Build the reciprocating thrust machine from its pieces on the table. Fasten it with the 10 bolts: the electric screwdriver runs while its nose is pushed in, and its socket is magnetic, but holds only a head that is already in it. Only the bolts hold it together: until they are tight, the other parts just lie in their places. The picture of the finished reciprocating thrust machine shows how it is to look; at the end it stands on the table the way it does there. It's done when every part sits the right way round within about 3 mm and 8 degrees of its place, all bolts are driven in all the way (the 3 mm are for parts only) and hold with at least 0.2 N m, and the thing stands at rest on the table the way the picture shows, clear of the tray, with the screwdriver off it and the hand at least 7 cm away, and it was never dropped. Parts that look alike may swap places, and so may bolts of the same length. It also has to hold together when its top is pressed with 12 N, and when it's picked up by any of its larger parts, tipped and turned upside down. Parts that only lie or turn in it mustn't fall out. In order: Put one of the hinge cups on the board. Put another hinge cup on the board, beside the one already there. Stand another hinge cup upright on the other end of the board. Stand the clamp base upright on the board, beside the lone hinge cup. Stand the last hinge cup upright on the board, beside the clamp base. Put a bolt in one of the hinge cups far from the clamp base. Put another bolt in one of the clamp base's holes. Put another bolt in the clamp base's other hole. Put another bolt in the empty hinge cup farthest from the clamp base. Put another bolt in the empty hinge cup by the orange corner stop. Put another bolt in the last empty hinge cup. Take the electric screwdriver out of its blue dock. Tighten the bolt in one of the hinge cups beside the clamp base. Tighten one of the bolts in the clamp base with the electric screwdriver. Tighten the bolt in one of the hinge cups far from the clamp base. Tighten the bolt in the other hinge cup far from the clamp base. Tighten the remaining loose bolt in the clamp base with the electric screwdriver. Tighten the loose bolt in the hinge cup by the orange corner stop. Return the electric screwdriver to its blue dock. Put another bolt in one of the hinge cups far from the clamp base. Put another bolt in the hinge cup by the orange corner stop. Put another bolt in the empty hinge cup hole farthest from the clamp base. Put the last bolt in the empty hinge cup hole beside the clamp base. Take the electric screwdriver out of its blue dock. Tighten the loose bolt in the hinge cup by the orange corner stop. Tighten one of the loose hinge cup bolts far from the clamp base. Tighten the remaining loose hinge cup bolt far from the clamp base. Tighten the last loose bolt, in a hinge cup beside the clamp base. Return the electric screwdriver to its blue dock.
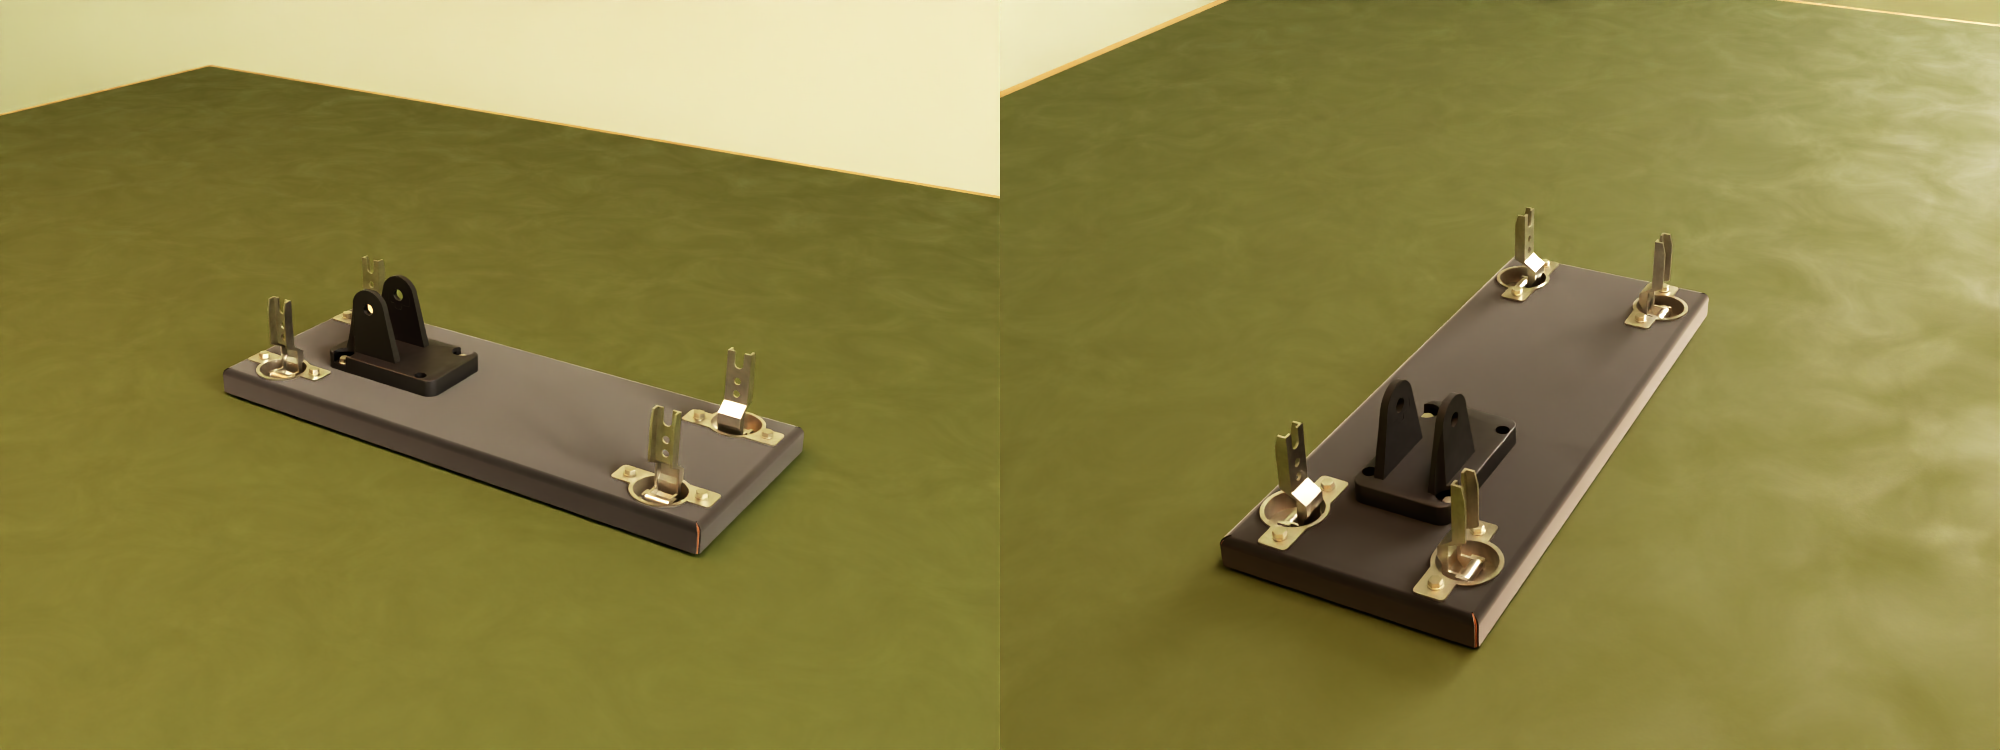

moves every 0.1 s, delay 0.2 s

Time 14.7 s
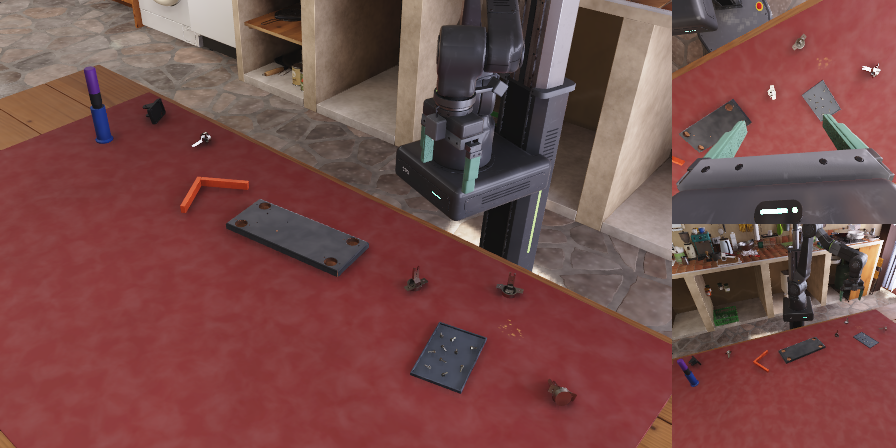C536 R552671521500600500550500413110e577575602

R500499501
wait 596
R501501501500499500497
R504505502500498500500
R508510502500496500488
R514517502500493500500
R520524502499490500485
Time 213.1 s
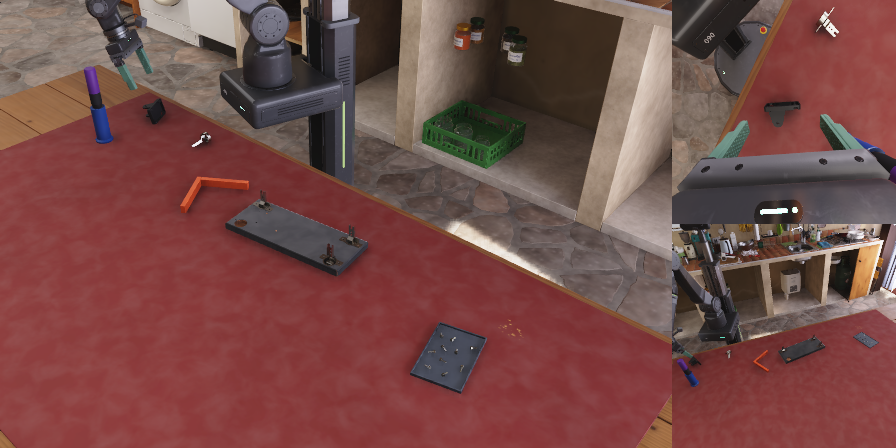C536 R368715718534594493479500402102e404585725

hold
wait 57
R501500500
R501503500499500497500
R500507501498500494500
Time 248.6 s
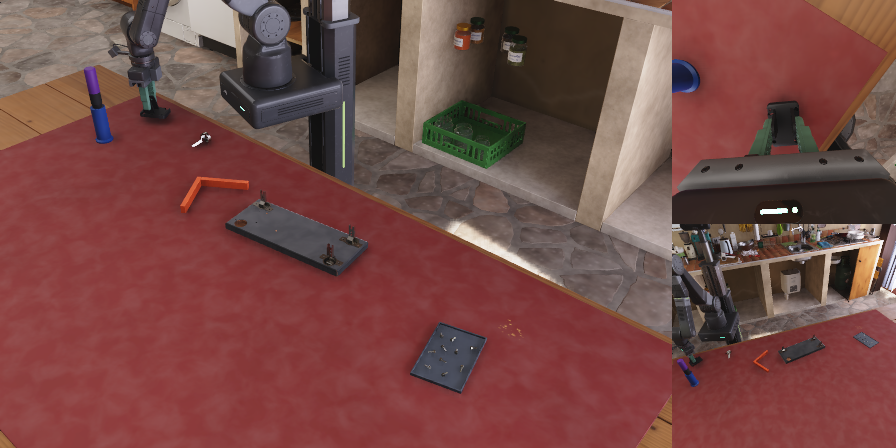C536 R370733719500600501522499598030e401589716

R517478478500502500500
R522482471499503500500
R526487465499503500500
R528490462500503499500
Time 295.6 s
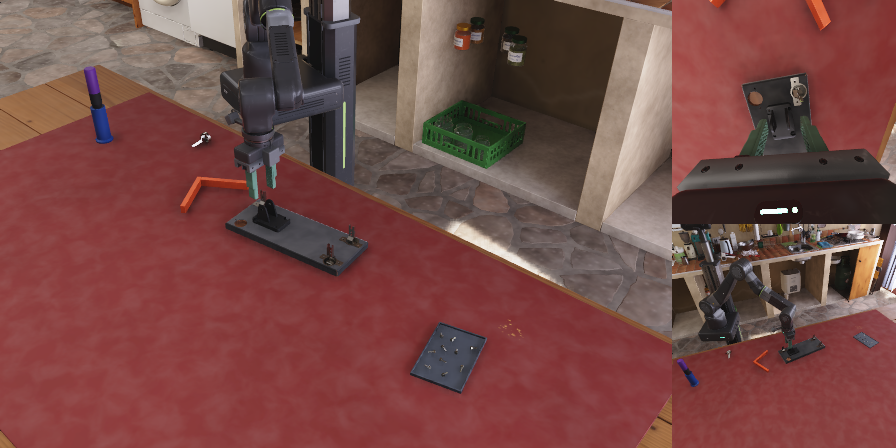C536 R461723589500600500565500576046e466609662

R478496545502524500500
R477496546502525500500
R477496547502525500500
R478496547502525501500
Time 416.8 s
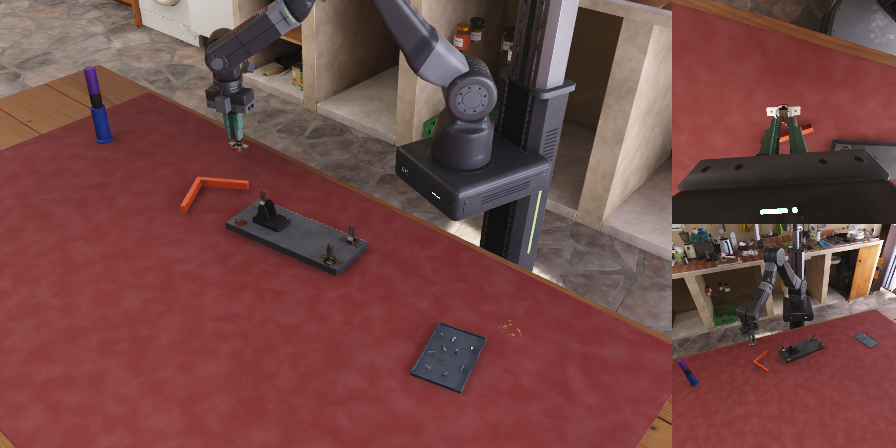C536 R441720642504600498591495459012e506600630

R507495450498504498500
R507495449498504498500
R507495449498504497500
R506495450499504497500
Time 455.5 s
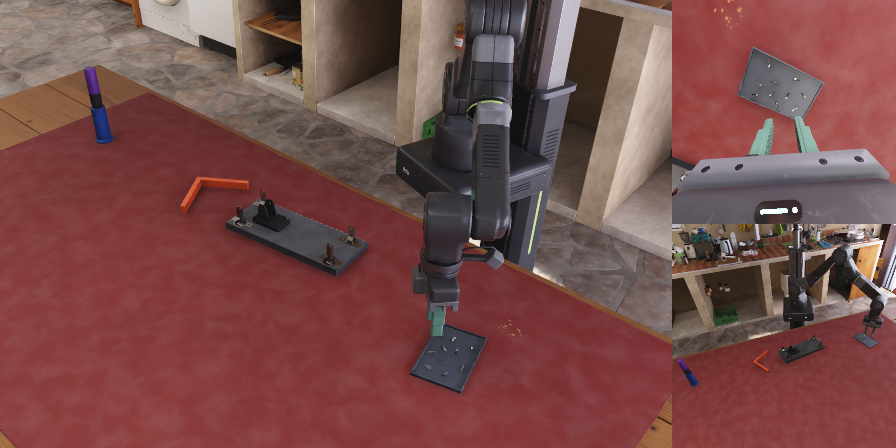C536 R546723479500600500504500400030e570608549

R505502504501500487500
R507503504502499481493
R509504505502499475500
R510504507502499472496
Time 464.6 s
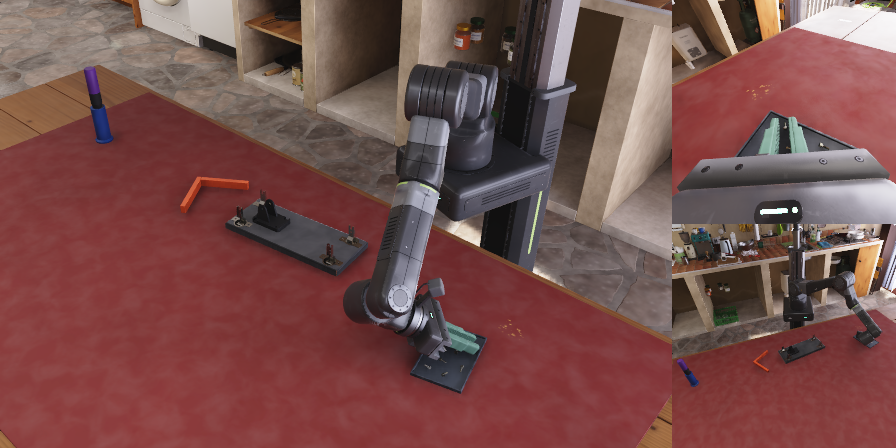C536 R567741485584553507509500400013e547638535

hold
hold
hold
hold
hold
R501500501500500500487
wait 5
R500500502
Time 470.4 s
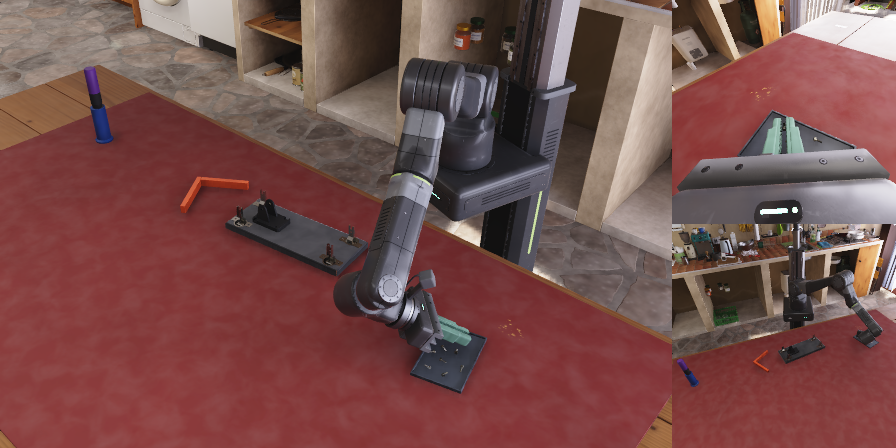C536 R563736485585553508509500400006e545636537

R495480506500500503500
R489479512501501507500
R482481518502502511500
R472486525502502515500
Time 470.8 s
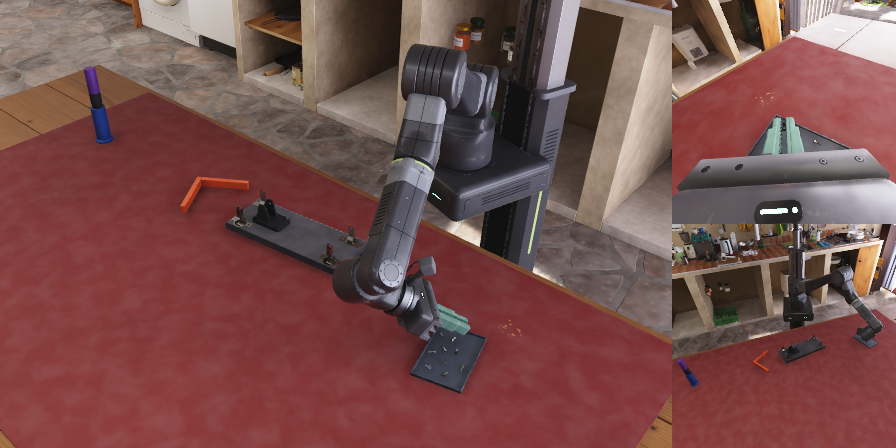C536 R561729486583556507508501400006e546631539

R465491531503503518500
R461494535503504520500
R459495537503505522500
R459496537502505522500
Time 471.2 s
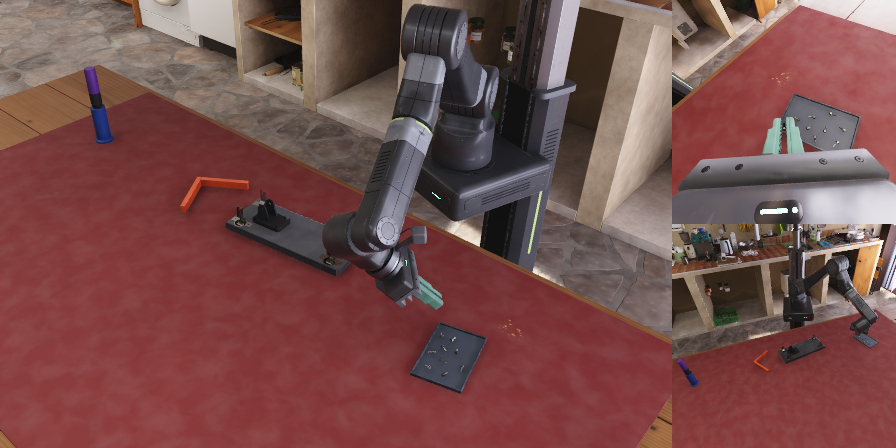C536 R548724498568573506502506400006e546616548

R459496538502506522500
R458495537502506522500
R458494536501506522500
R458495536500506522500
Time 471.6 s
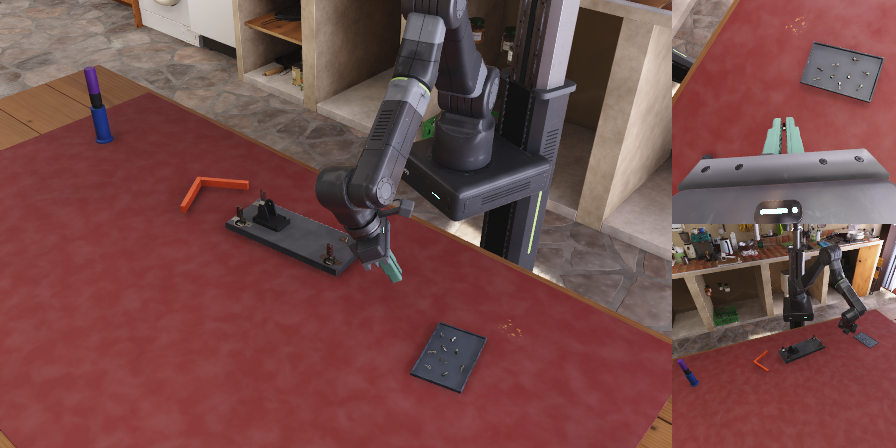C536 R530722514542591504491509401006e547603561

R458495536500506522500
R463499531500506519500
R471504525499505515500
R479511518499503511500
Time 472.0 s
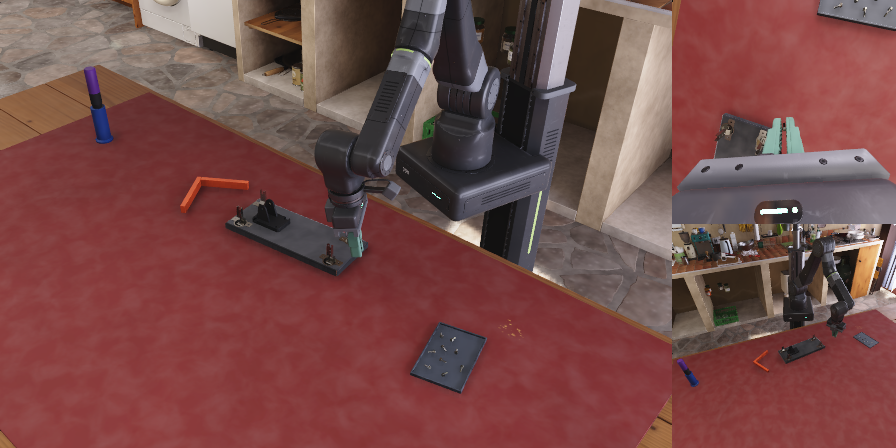C536 R510720531509600502479504402006e548592574

R487517512500502508500
R494520507
R498518504
R500513502
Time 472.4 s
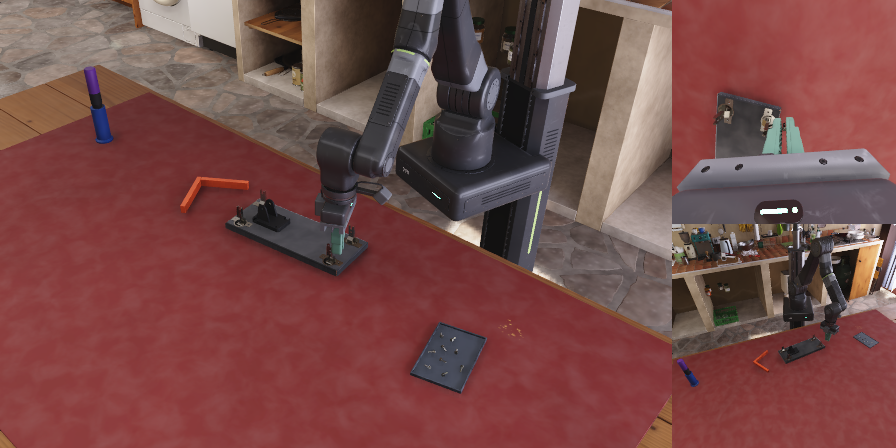C536 R504726536497600501475501403006e547593574

R500508501
R501504501
hold
hold
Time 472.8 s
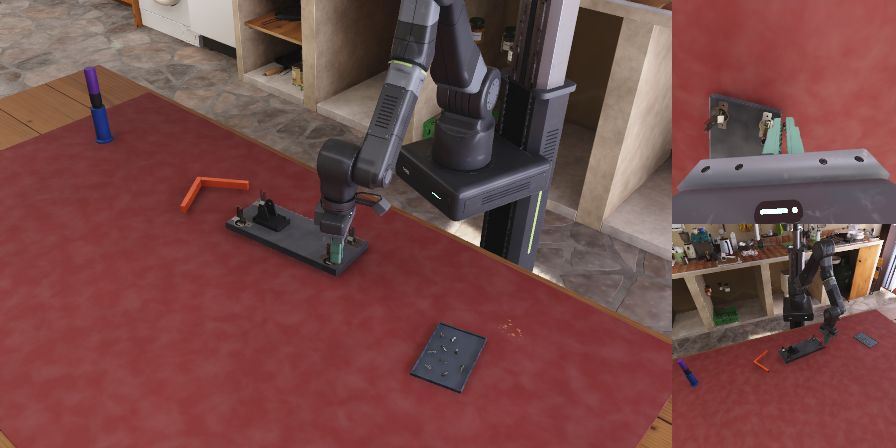C536 R503731537497600502475501403006e544596570

hold
hold
hold
hold
hold
hold
R500499501
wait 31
R501500502
R502501505
R504503510499500500500
R506505515
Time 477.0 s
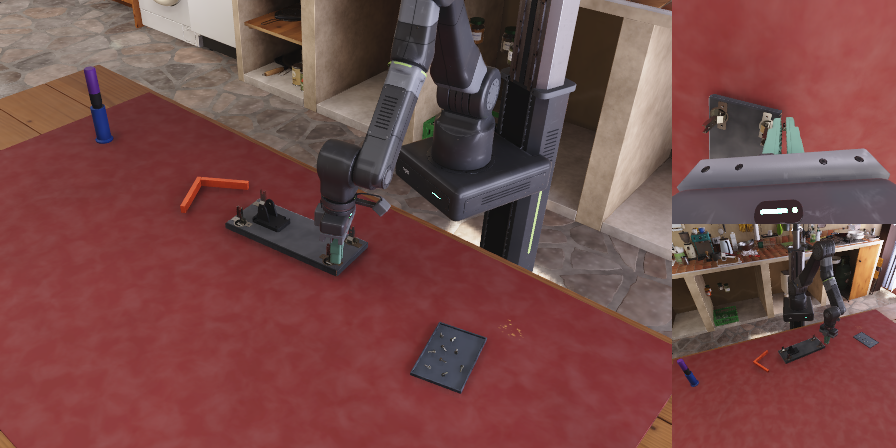C536 R503732537497600501475501403006e544596570

R505507515
R504508512500501500500
R503507508
R502505504
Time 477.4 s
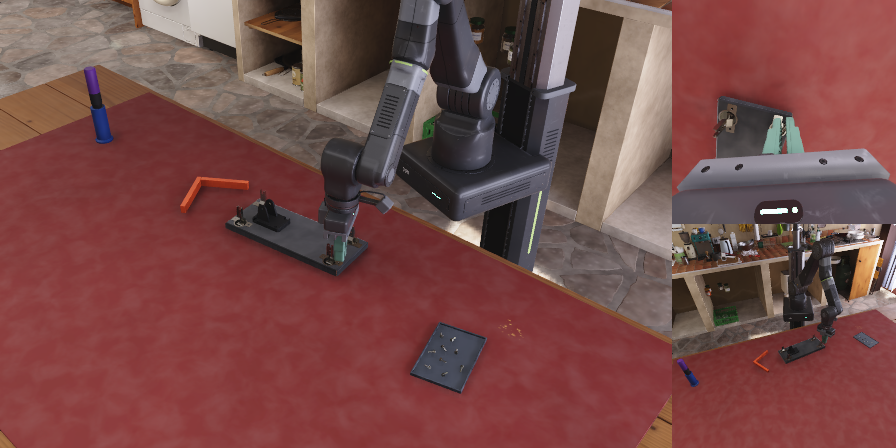C536 R505734542497600500475500403006e544596571

R501503501
R501502501
R500502501
hold
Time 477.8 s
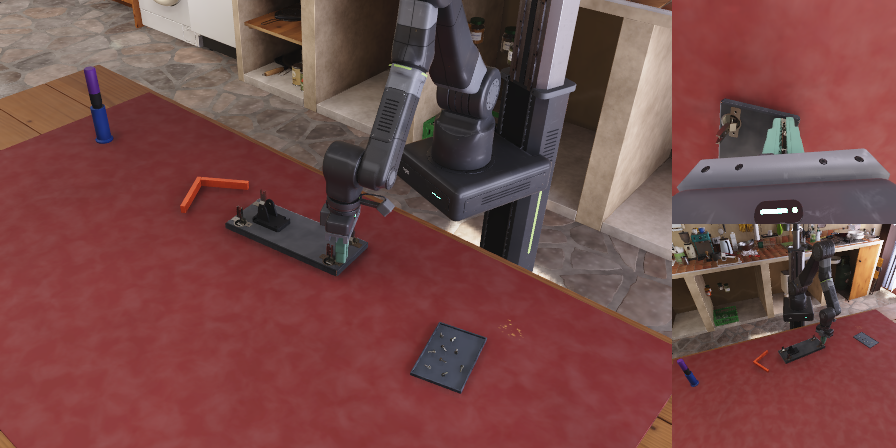C536 R506737544497600501474500403006e543597570

R500500501
R500500501
hold
R499500501
hold
R499499501
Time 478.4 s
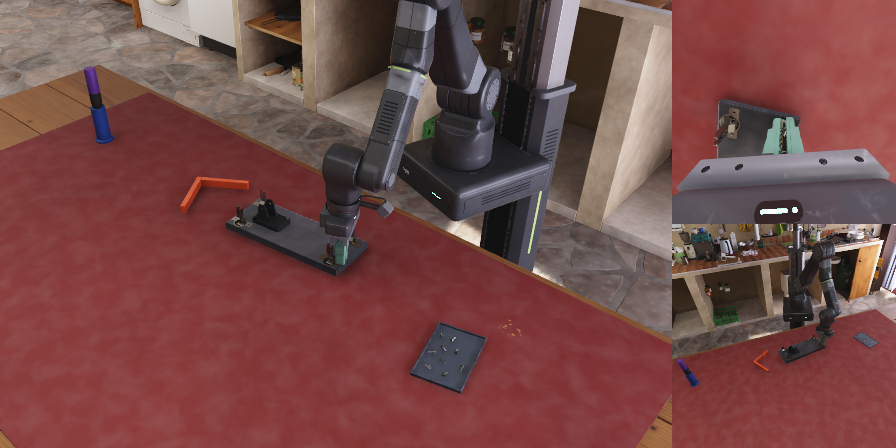C536 R506738544497600501474500403006e543597569

R499499501500500502500
R500500501502500507500
R500501501503500511500
R501501501503500512500
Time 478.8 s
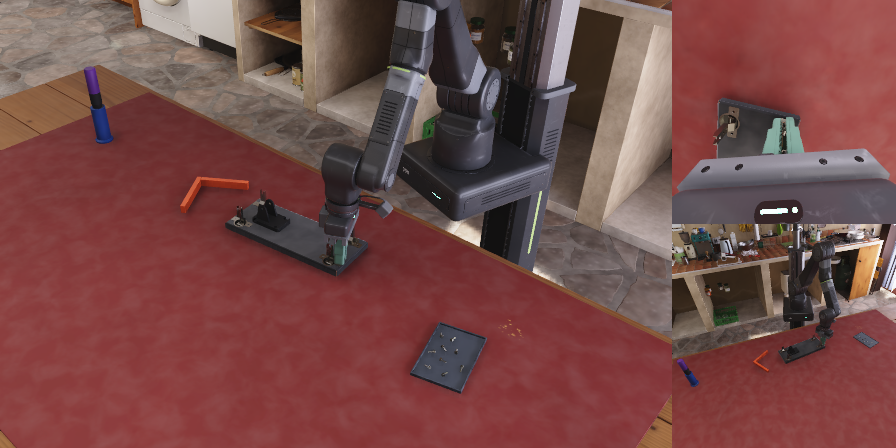C536 R505738544496600501474500403006e543598569

R501501501503500513500
R502502501503500512500
R502502501502500510500
R501501501501500507500
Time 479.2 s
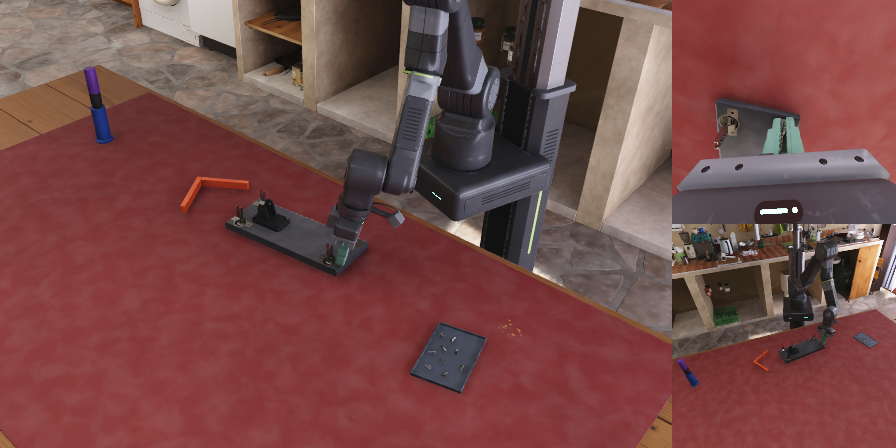C536 R505738544478597506474500403006e547598566

R501500501500500504500
hold
hold
hold
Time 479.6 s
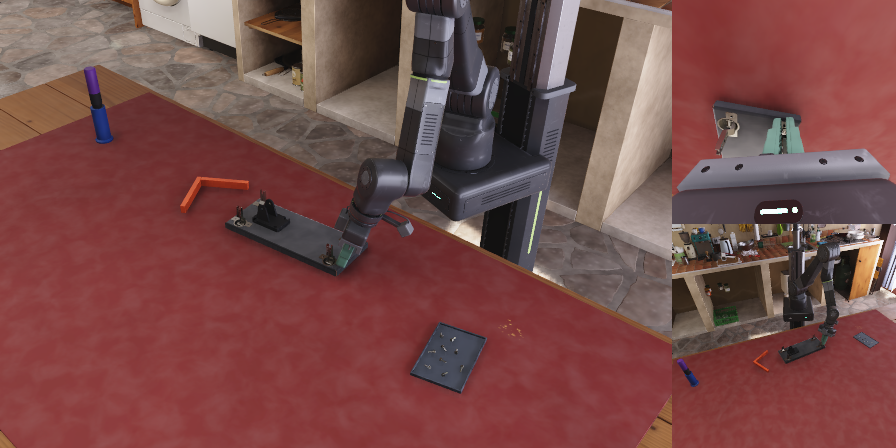C536 R506739544467594509474500403006e548599564

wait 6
R501498500500500500515
R501498500500500500506
hold
R501499501
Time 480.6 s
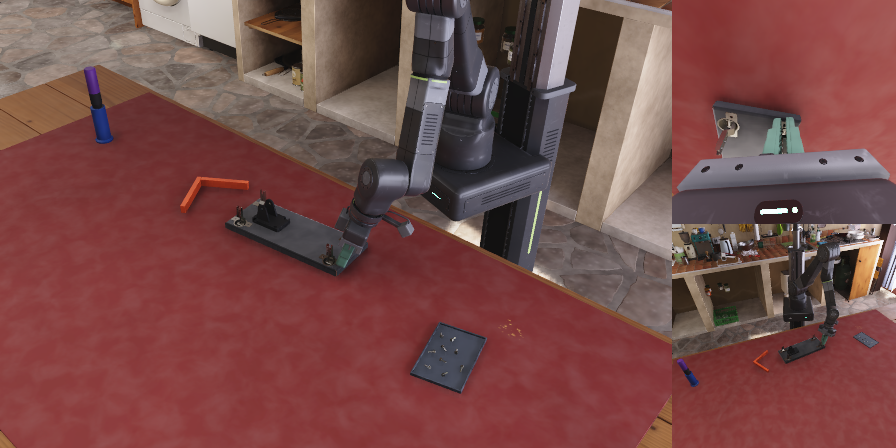C536 R506739544467594509474500403006e549599564

hold
hold
hold
hold
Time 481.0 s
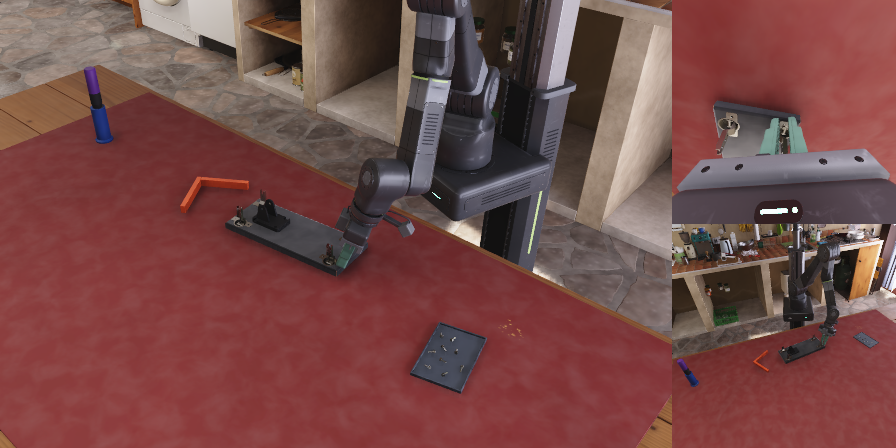C536 R506739544467594509474500403012e549599564

R501497501
R501493501
R502488500
R503483500
R504479500
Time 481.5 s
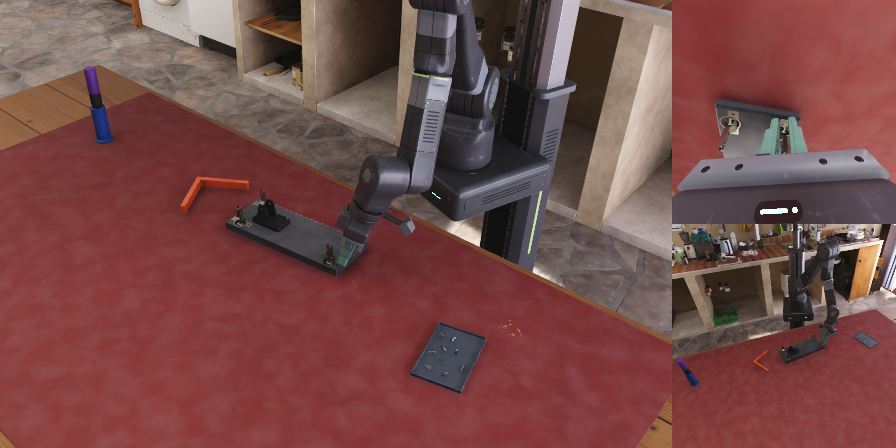C536 R506737544467594509474500403012e549598565

R504480500
R503486501
R501492501
hold
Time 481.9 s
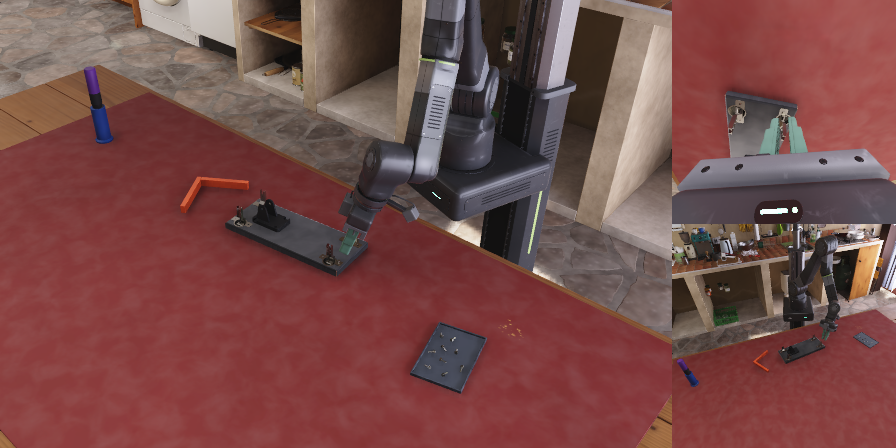C536 R508729543467594508474500403012e554593570

hold
hold
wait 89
R503500497499500497500
R506500491497501494500
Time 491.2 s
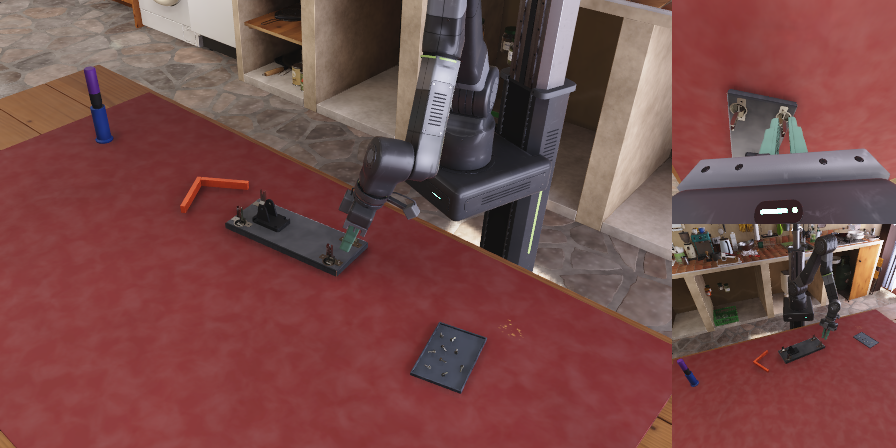C536 R508727543467594509474500403012e555592571

R510500484495502490500
R514501476492502486500
R519502468490503481500
R523501462489504477500
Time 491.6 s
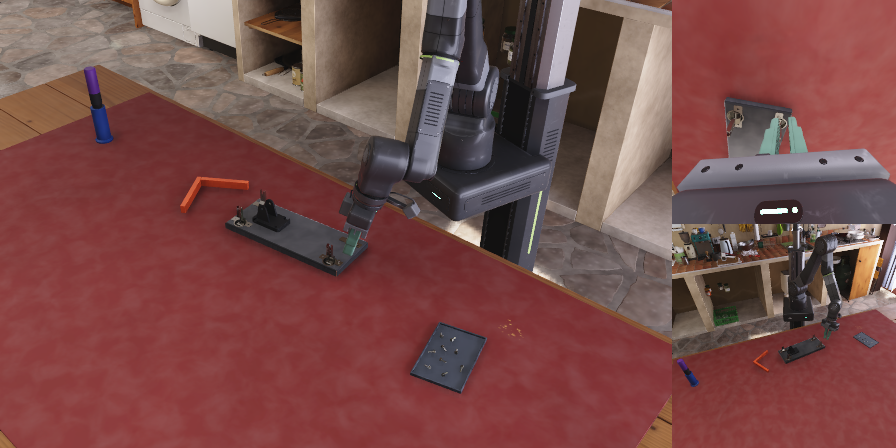C536 R511728537479598503472497404012e555592571

R526500458488505475500
R526500457488505474500
R526499458489504474500
R525498458489504473500
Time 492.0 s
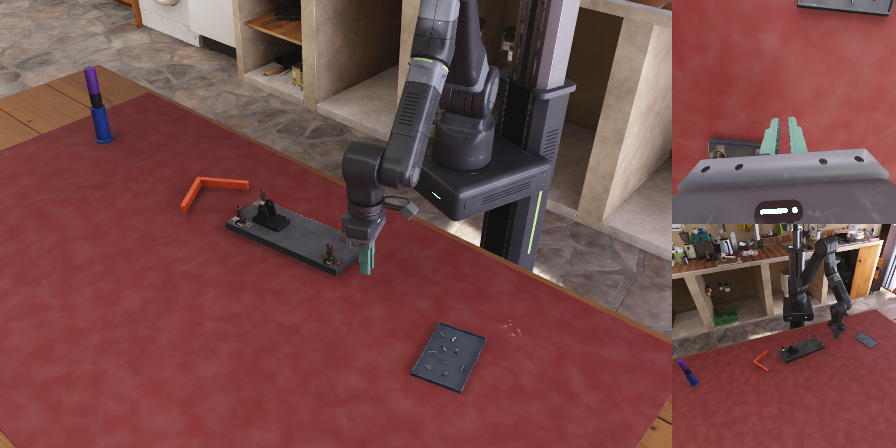C536 R520729522507599489465492407012e552595569

R525497458489504472500
R524497459490503473500
R523498461490503474500
R521500464491503475500
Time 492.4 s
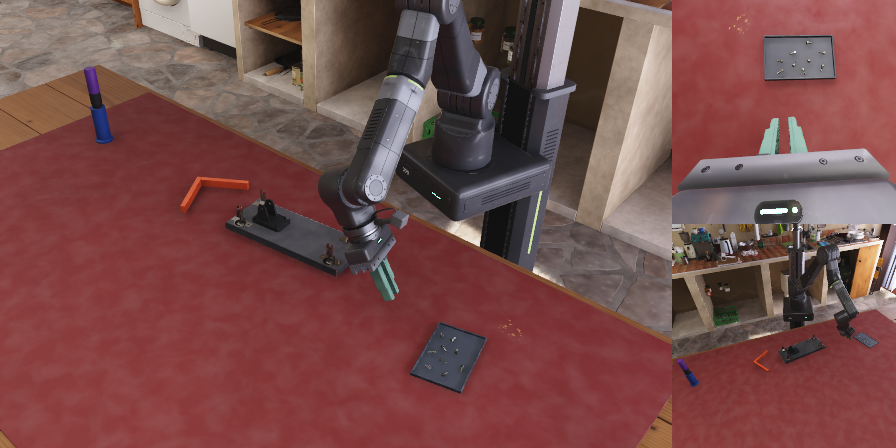C536 R531728503543586472456493410012e543603562

R516505471493502479500
R512510479495502484500
R508513488497501490500
R505513495499500495500
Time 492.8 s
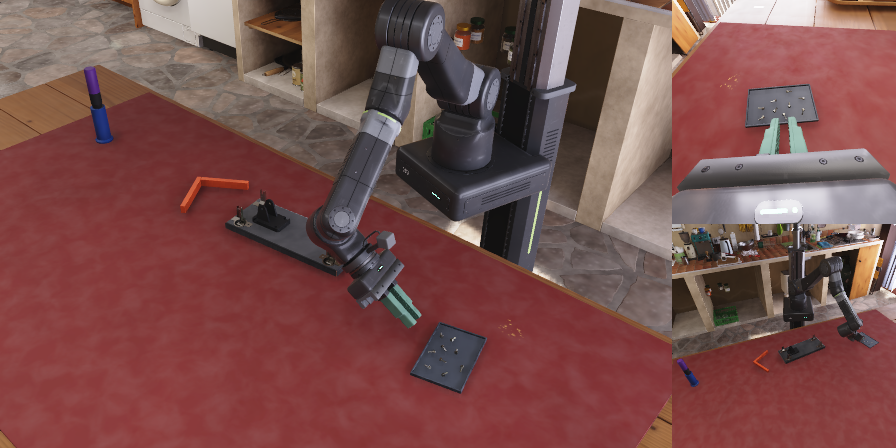C536 R539729486568561460451498413012e535617553

R502511499
R501508501500501499500
hold
hold
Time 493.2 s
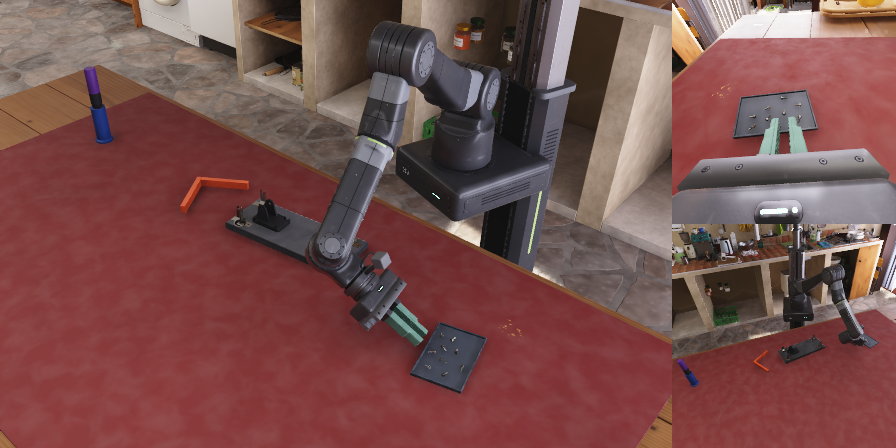C536 R542735482573554458450500413012e532625549

hold
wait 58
R501500500
R503501499
R506501498
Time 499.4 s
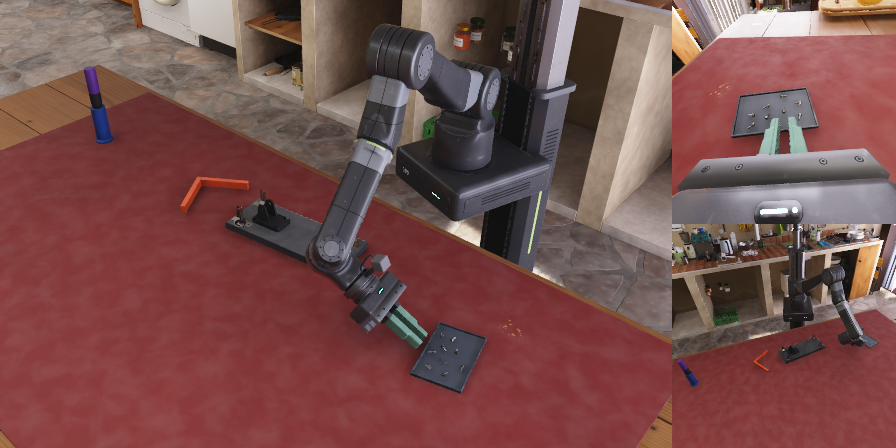C536 R542736482573553458450500414012e532626549

R510502496499501500500
R514504495
R514505495500501500500
R512505495
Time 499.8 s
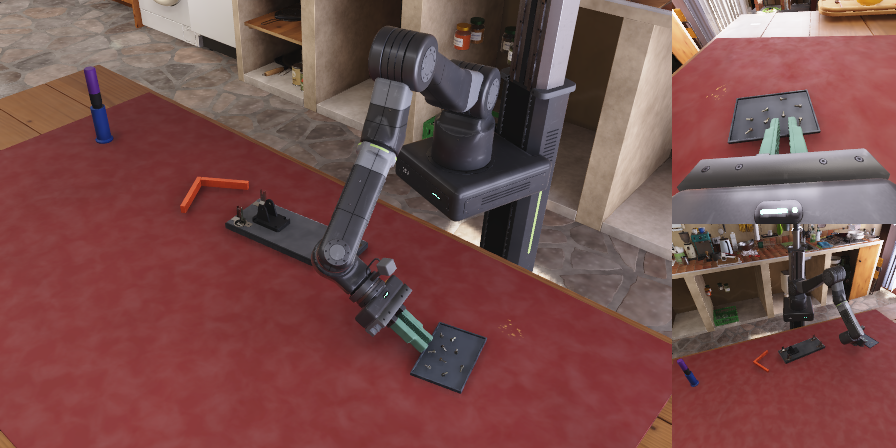C536 R545737481573553457449500414012e533626548

R509504497
R507504497
R506504498
R505503498
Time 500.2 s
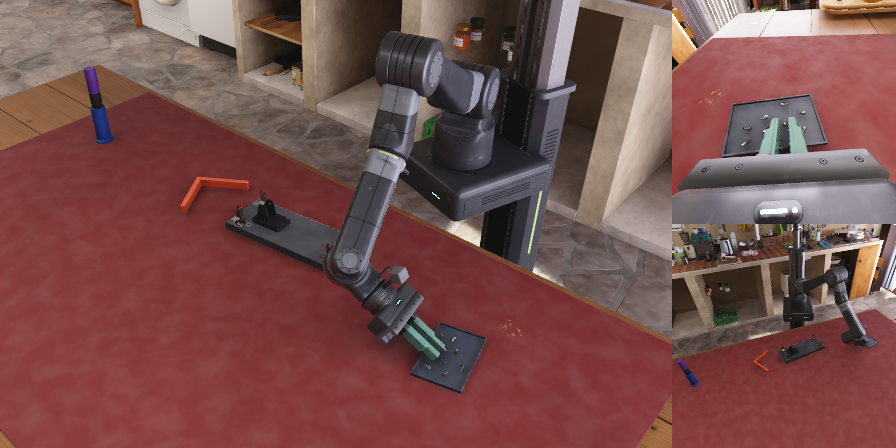C536 R550740478573553456448500414012e536628545

R503502499
R502501500
hold
hold
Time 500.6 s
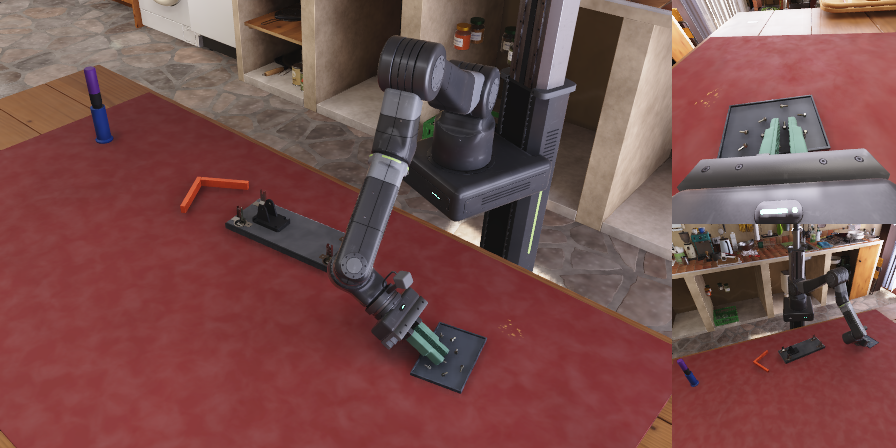C536 R551741477573553456448500414012e537629544

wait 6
R501500501500500500488
hold
hold
hold
hold
hold
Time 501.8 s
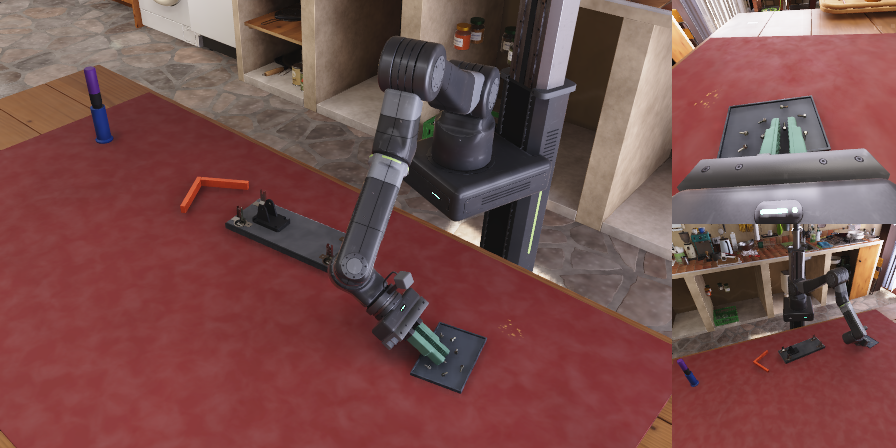C536 R552741477573553456448500414006e537629544

hold
R499498502
R497494503
R494489505
R493487506
R493489505
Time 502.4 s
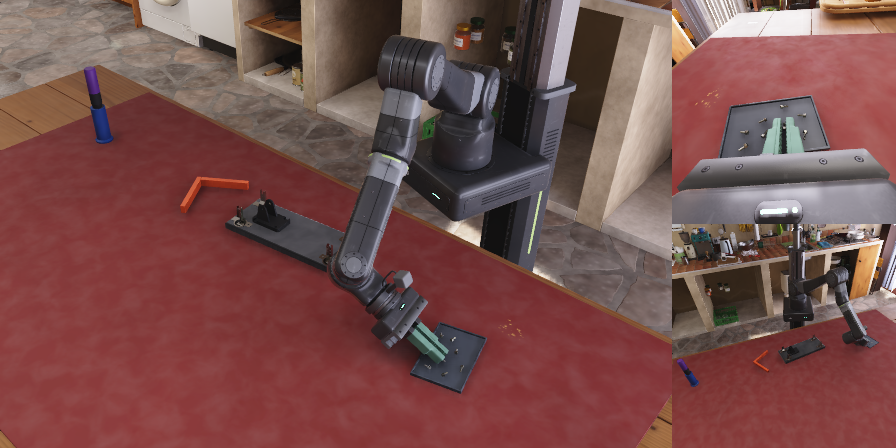C536 R551740477573553456448500414006e537629544

R495493504
hold
hold
hold
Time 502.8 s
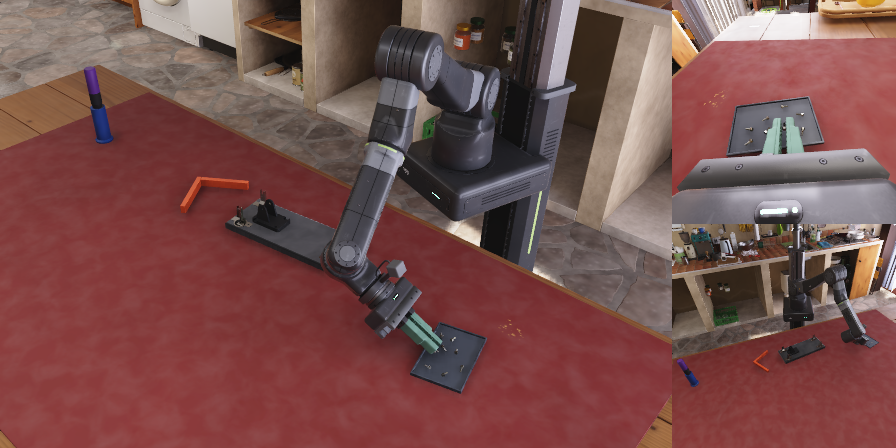C536 R548736479573553456448500414006e535626547

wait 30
R500498501
R500495501
R500491502
R499486504499500501500
R497481506499499502500
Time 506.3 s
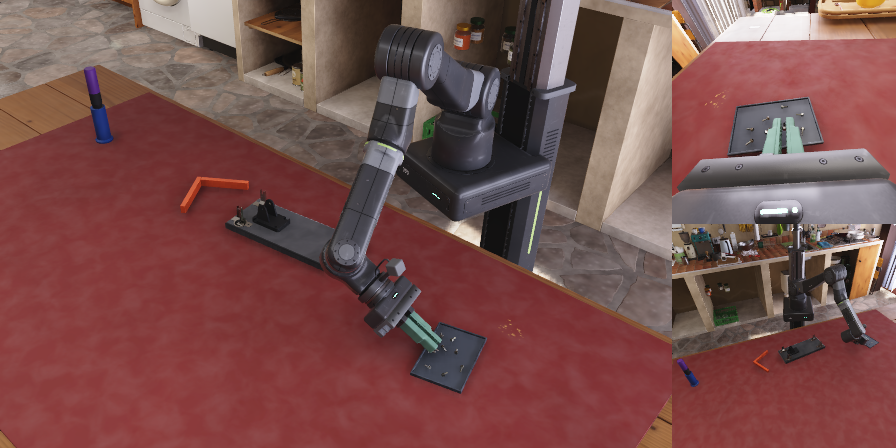C536 R548735479573553456448500414006e536625547

R493479513498498505500
R487481521497496509500
R480485530496493513500
R475491537495491515500
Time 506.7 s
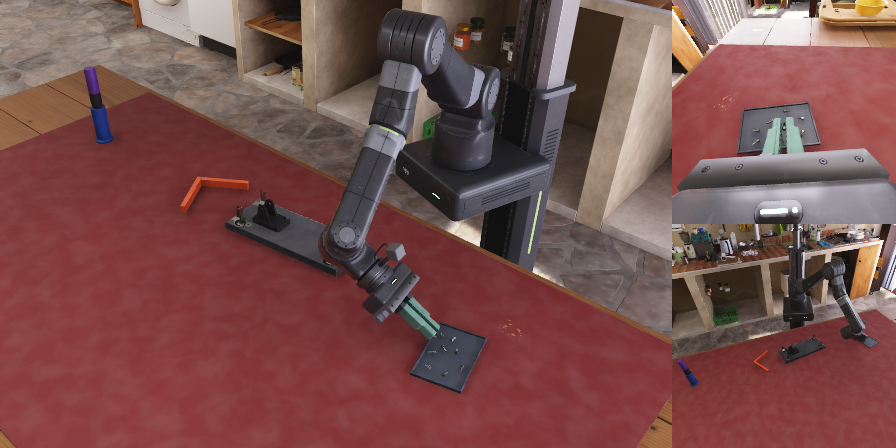C536 R546727483570556456450495413006e537615554

R472495541494489517500
R470496544494488519500
R469496545495488519500
R469497546496487518500
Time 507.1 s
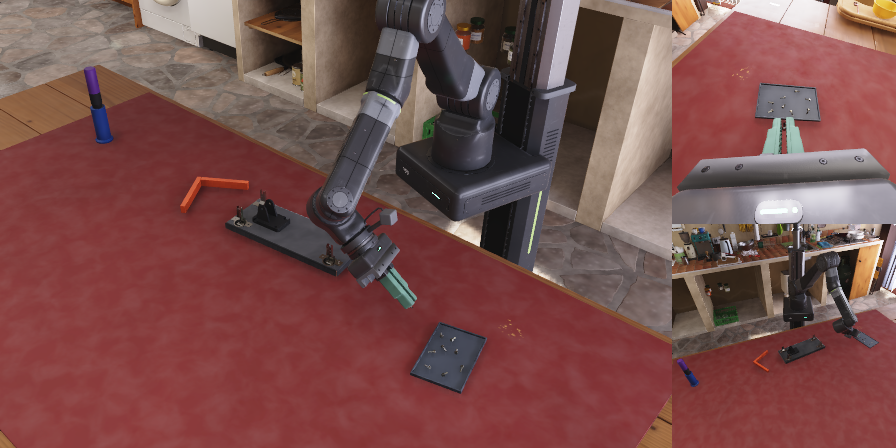C536 R536724497563567460464480409006e536608561

R469498545496486518500
R469498545497485518500
R469497546498485518500
R468497546498485518500
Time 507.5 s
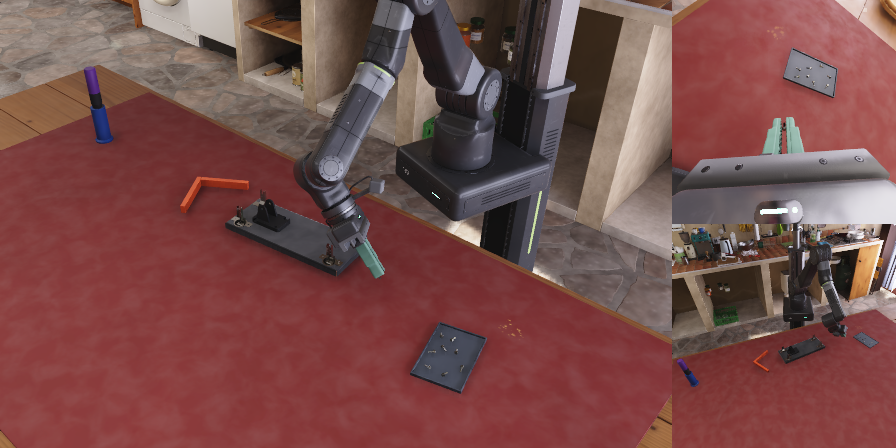C536 R522722517550580465489466407006e535599572

R468497546499484517500
R468497545500484517500
R468497545500484517500
R468496546501483516500
